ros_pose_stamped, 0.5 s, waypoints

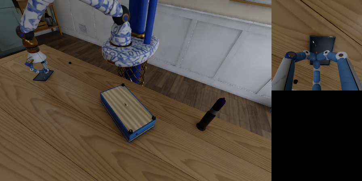R 472 -322 35, 0 -1 -100, 3 -100 1, 1, tips 0 -9 131, 7 4 131, -7 4 130. Base. Camera 816 497 577, -67 -30 -68, -48 87 9
pose: {position: {x: 0.4724, y: -0.3224, z: 0.0348}, orientation: {x: 1.000, y: 0.017, z: 0.002, w: 0.003}}
gripper: {position: 0.0008}
thumb: {thumb_x: 0.0000, thumb_y: -0.0089, thumb_z: 0.1308}
index: {index_x: 0.0066, index_y: 0.0042, index_z: 0.1305}
middle: {middle_x: -0.0074, middle_y: 0.0040, middle_z: 0.1300}
base: {forward: 0.0000, left: 0.0000, turn_left: 0.000}

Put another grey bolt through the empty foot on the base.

pose: {position: {x: 0.4645, y: -0.2338, z: 0.1081}, orientation: {x: 0.998, y: -0.058, z: -0.002, w: 0.001}}
gripper: {position: 0.0000}
thumb: {thumb_x: 0.0000, thumb_y: -0.0039, thumb_z: 0.1279}
index: {index_x: -0.0020, index_y: 0.0007, index_z: 0.1241}
middle: {middle_x: 0.0014, middle_y: -0.0009, middle_z: 0.1231}
base: {forward: 0.0000, left: -0.0001, turn_left: 0.000}
